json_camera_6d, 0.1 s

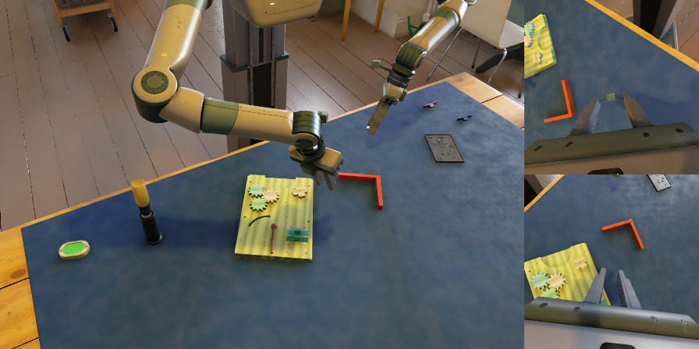R 175 22 1178, 31 48 82, 80 34 -50, 28. L 372 -162 1454, -32 78 53, 23 -48 85, 55. Base. Camera 1736, 0 -72 -69
{"right": {"position": [0.175, 0.022, 1.178], "rotation": [0.515, -0.811, 0.277, 0.800, 0.338, -0.496], "gripper": 0.028}, "left": {"position": [0.372, -0.162, 1.454], "rotation": [-0.918, -0.396, 0.024, 0.229, -0.480, 0.847], "gripper": 0.055}, "base": [0.000, 0.000, 0.000]}

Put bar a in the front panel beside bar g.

{"right": {"position": [0.219, -0.037, 1.184], "rotation": [0.655, -0.756, -0.010, 0.589, 0.519, -0.619], "gripper": 0.028}, "left": {"position": [0.349, -0.124, 1.397], "rotation": [-0.855, -0.450, -0.259, -0.037, -0.444, 0.895], "gripper": 0.045}, "base": [0.000, 0.000, 0.000]}
